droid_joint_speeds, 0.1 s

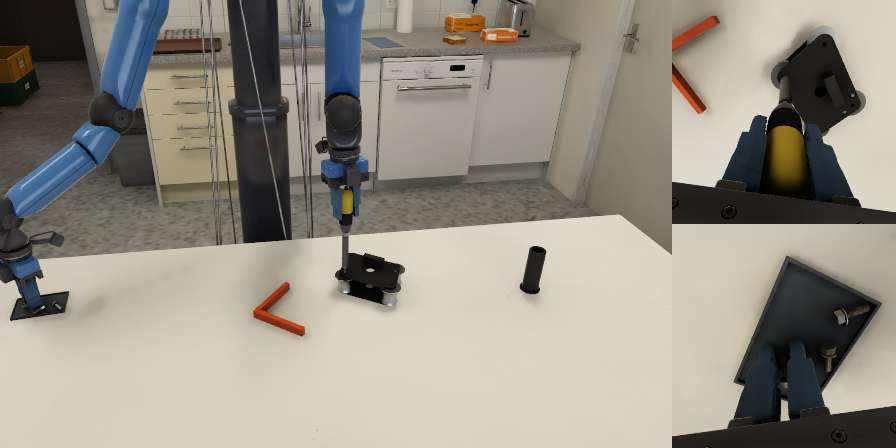R joints 51 21 46 0 -67 -3, 357 -559 16, 0 0 -100, 74 67 0, 13. L joints -9 -6 117 -2 -107 24, 404 171 219, 8 2 -100, -26 97 0, 31. Torso joints 819. Base. Camera 1479 -25 802, -86 14 -49, 16 99 1

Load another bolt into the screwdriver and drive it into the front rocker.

[0.02, 0.01, -0.02, 0.00, 0.00, -0.01, 1.00, 0.00, 0.00, 0.00, 0.00, 0.00, 0.00, 1.00, 0.000, 0.000, 0.000, 0.00]
